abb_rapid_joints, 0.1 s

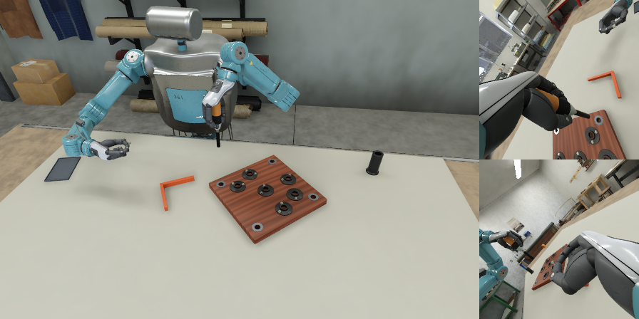R joints 68 33 -45 72 137 -63 11, 584 -76 938, -54 84 -2, 84 54 -3, 0, tips 19 40 105, 19 55 108, 6 44 64. L joints 96 47 -38 106 74 -102 19, 558 245 1041, 5 7 -100, -89 46 -1, 21, tips 15 -23 124, 24 -61 126, 6 -57 125. Torso joints 160. Base. Camera 1351 481 1550, -76 -16 -63, -18 98 -3
T_ROB_R: MoveAbsJ [67.6,32.8,-45.2,71.7,137.1,-63.1,10.6], vmax, fine, tool0;
T_ROB_R: g_MoveTo 0.0;
T_ROB_R: Set_thumb [19.0,40.2,105.3];
T_ROB_R: Set_index [18.7,55.0,107.6];
T_ROB_R: Set_middle [6.3,44.2,64.3];
T_ROB_L: MoveAbsJ [95.7,46.6,-38.3,106.4,73.7,-102.0,19.2], vmax, fine, tool0;
T_ROB_L: g_MoveTo 21.3;
T_ROB_L: Set_thumb [14.6,-22.8,124.4];
T_ROB_L: Set_index [24.4,-60.9,125.5];
T_ROB_L: Set_middle [5.9,-57.4,125.3];
Set_torso [159.6];
Set_base [0.0,0.0,0.0];

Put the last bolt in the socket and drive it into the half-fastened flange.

T_ROB_R: MoveAbsJ [67.7,25.4,-44.2,66.7,139.5,-62.6,10.0], vmax, fine, tool0;
T_ROB_R: g_MoveTo 0.5;
T_ROB_R: Set_thumb [19.4,43.7,103.6];
T_ROB_R: Set_index [19.1,52.1,106.0];
T_ROB_R: Set_middle [6.3,44.2,64.5];
T_ROB_L: MoveAbsJ [101.4,38.8,-42.9,102.5,72.0,-102.5,22.4], vmax, fine, tool0;
T_ROB_L: g_MoveTo 6.4;
T_ROB_L: Set_thumb [15.2,-32.7,122.5];
T_ROB_L: Set_index [22.5,-55.7,124.1];
T_ROB_L: Set_middle [5.7,-53.0,123.3];
